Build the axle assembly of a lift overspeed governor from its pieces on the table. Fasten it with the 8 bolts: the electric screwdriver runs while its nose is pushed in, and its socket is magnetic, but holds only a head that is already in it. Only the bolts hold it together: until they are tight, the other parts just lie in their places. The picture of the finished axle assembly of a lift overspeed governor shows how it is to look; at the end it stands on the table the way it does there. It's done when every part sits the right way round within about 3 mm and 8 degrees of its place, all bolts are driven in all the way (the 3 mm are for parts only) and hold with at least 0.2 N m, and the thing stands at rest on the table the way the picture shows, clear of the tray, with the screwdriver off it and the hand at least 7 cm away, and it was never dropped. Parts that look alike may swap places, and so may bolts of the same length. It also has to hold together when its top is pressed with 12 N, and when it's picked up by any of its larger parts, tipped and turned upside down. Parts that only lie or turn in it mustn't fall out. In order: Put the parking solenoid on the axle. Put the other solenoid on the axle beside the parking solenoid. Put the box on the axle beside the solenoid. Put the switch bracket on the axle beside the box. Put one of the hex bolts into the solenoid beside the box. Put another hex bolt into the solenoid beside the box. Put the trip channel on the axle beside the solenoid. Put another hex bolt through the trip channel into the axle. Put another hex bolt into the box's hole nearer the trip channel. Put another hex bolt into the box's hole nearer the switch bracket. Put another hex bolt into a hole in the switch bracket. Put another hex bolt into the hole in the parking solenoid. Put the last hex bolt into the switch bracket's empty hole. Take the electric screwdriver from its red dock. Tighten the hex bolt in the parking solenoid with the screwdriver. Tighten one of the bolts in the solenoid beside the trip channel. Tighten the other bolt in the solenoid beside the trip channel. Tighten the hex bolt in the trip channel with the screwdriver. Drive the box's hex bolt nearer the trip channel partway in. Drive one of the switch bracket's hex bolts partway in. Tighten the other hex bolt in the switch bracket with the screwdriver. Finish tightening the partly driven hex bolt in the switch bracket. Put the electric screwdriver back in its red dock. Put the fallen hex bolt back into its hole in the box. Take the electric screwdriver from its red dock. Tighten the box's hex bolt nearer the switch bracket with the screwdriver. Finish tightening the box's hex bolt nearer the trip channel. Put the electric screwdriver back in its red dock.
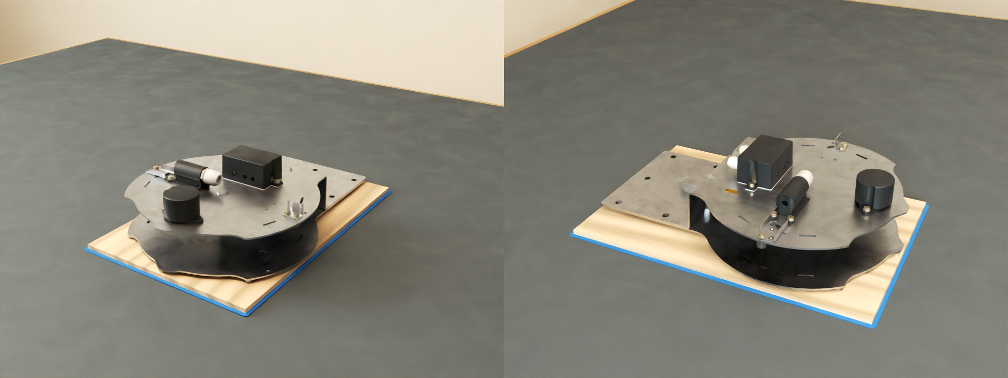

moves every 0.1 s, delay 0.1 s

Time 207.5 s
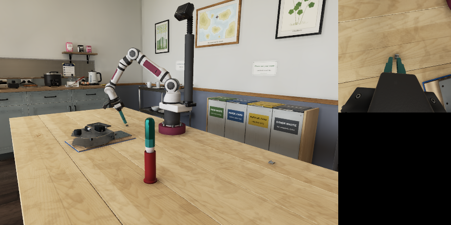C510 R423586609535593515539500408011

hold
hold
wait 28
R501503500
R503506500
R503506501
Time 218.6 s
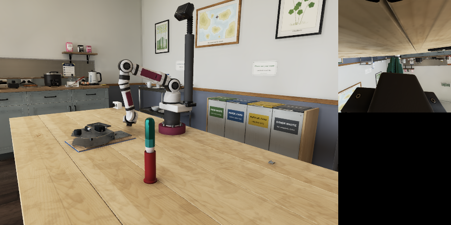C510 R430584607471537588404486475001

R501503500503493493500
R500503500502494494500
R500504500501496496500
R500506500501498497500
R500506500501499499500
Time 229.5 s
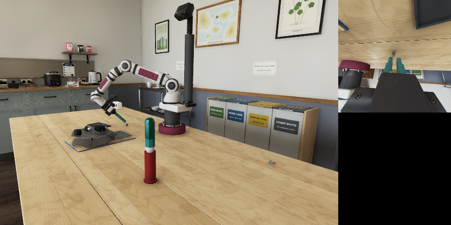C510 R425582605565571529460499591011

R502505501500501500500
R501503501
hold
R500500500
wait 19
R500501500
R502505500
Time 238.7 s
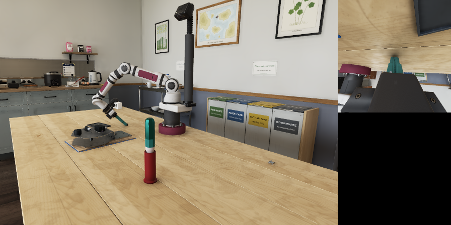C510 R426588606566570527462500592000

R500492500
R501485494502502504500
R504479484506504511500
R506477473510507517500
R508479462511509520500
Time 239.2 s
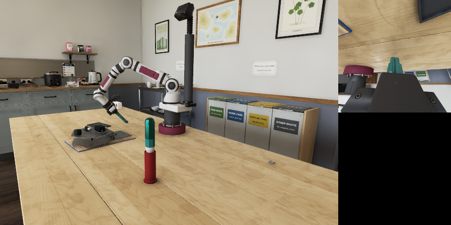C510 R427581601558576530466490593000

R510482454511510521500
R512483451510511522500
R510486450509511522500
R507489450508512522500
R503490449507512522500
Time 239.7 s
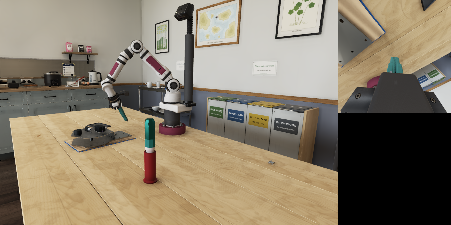C510 R432573577531587539492462592000

R498490448505512523500
R493492448504512523500
R489494448503512523500
R487496447502511522500
R485497447502510522500
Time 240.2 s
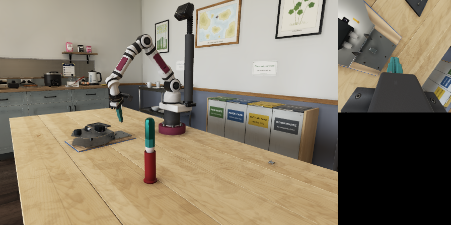C510 R428569550501589545529456585000

R483498447501510522500
R482499447500510521500
R481499447499509521500
R480499449499508522500
R480501450498509524500
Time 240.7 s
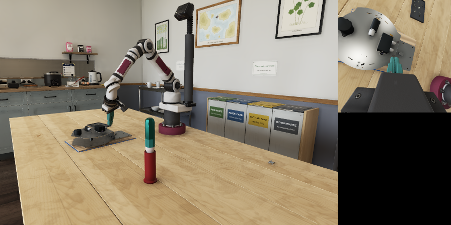C510 R419568522476583550558471576000

R480504452497509525500
R484507461497507522500
R490512475497505517500
R495513487498502511500
R498511495
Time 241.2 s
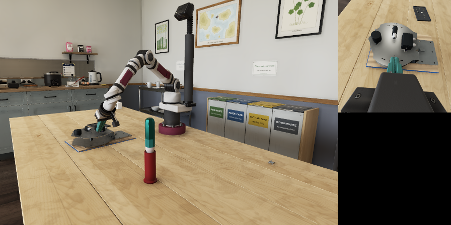C510 R410571504454572553574498567000

R499507498499500502500
hold
hold
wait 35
R500501500
R501502500
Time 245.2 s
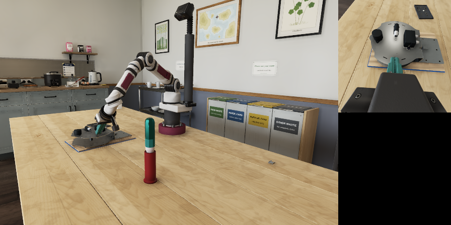C510 R410573503452571552574500567000

R501502499
hold
hold
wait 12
R500501501
hold
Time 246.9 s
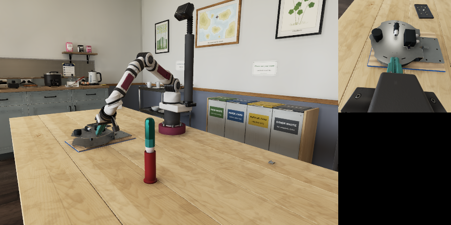C510 R410574503452571552574500567000

R500501500
hold
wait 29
R500500500500500500510
hold
hold
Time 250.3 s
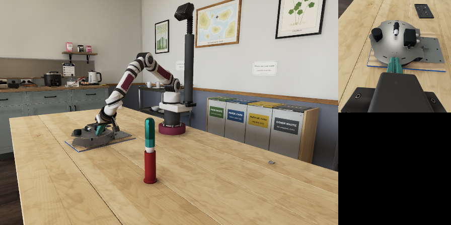C510 R410575503452571552574500567001

hold
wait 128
R500497500
R500492500
R500486502501498498500
R499482505501495494504
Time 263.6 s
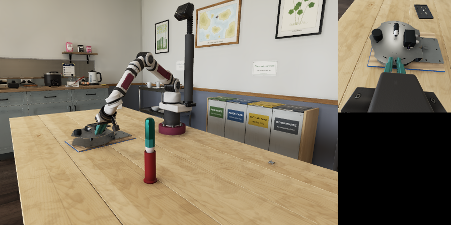C510 R410573503452571552574500567010

R497481514503490488500
R495483526505485481500
R493488538507481476500
R492492547507480474500
R491494552507479474500
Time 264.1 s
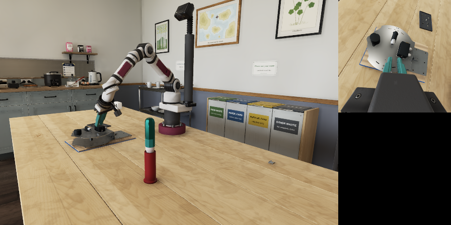C510 R409565513461579547555479581014

R489496553507480475500
R488499553508480475500
R487501552508481476500
R486502552507481476500
R485504552507481476500
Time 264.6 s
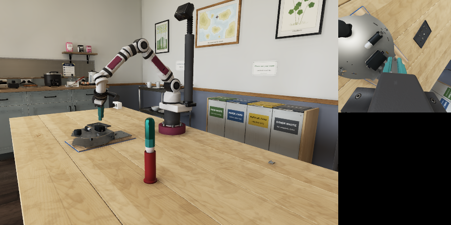C510 R404563541483587546506454589014

R484506552507481477500
R482507553507481477500
R482509552507481477500
R481511551508481478500
R480512550508481478500
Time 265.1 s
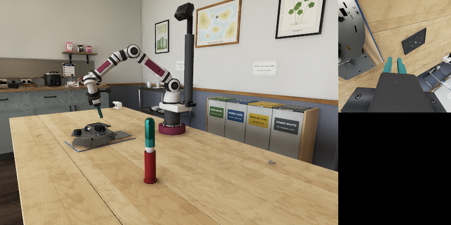C510 R396566568504585553455454577014

R478512549507481478500
R478514549507481478500
R479517550507481477500
R480521548507480477500
R482524543507479477500
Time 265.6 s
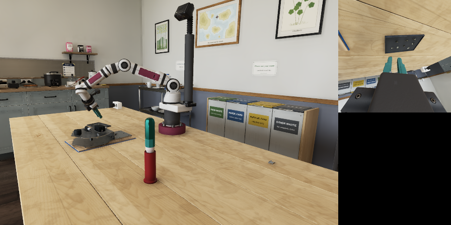C510 R386573595518574565418475551014

R487526531506482481500
R491525517505487486500
R495520507503493493500
R497513502502497498500
R498507500
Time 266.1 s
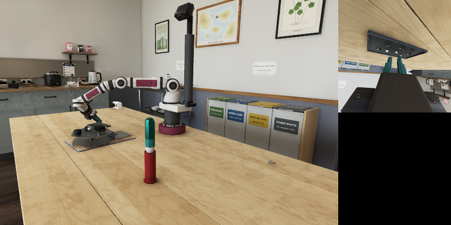C510 R380584609521562575404500527014

hold
hold
hold
hold
hold
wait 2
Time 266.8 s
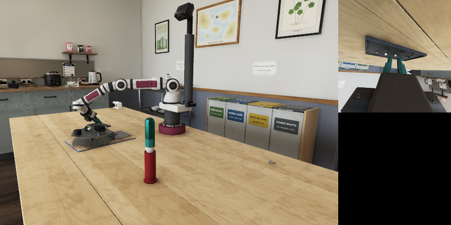C510 R380586609520562576403500526014

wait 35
R500502500
R500504499
R499505499
R499504500
hold
hold
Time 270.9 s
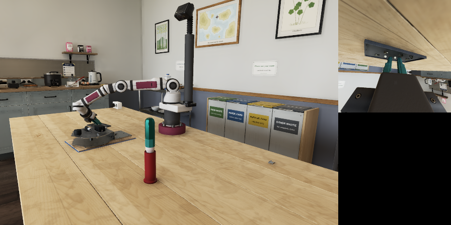C510 R380587609520561576403500526014

R500500500500500500495
hold
R500500500500500500495
R500500500500500500504
R500500500500500500504
hold
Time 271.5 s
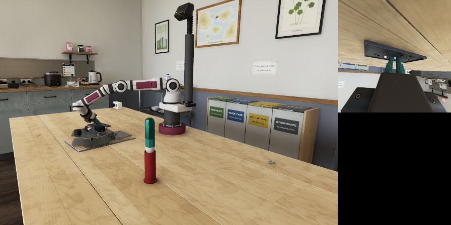C510 R380588609520561576403500526009

hold
R500500500500500500504
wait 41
R500496500
R500491500
R500484495496498497500
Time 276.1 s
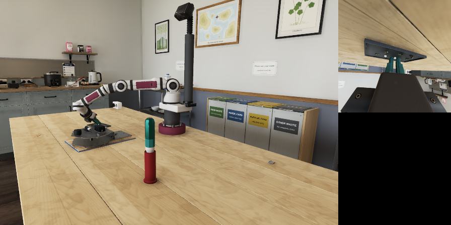C510 R380587609520561576403500526006

R501478488490496493500
R502476475483494490500
R503477461478491488500
R504480453476489488500
R504485451477489489500
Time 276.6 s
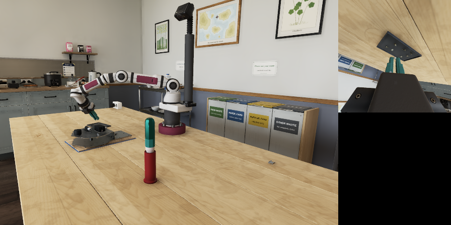C510 R380575597522576561403519511006

R504489450478489491500
R503490448478488493500
R502491448478488494500
R503493449478488495500
R504494449478487496500
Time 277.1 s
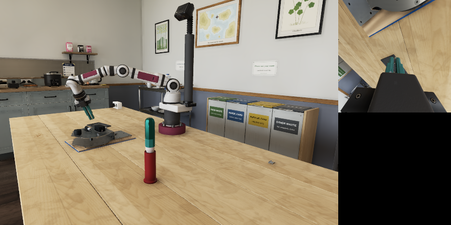C510 R381569571524592533407531480006

R504495448478487497500
R503497447477487498500
R502499446476486500500
R502502451475485502500
R502504458476485503500
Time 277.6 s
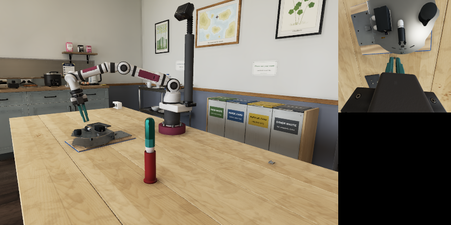C510 R383568544522597500418519447006

R502509472481489503500
R501513486487493502500
R501513495493497501500
R501510499497499501500
R501506500
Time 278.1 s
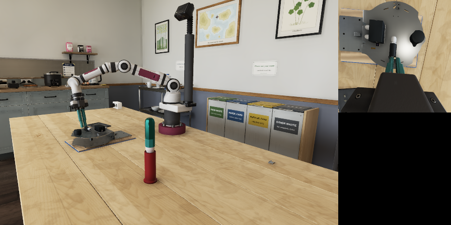C510 R383574534521596479426501433006

R500502500
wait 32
R500500499
R500501499
hold
R499501500
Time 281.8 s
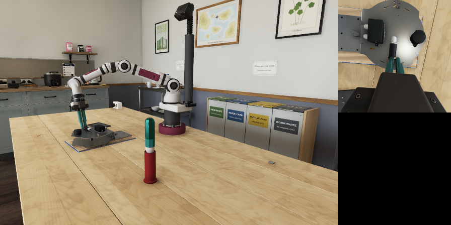C510 R384575534520596479426501433006

R500502500
R500502500
hold
hold
R499499500
